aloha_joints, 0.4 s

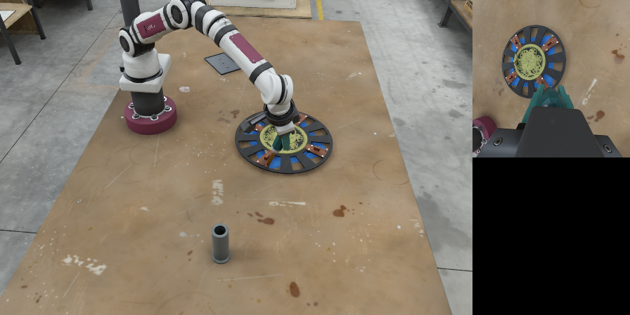R joints 40 52 61 -3 93 -96, 435 -235 909, 13 41 -90, 38 -86 -34, 28. Camera 385 -996 1563, -7 72 -69, 100 10 0
[0.697, 0.909, 1.066, -0.061, 1.630, -1.683, 0.35]

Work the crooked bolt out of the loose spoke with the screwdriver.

[0.696, 0.905, 1.087, -0.051, 1.610, -1.681, 0.00]
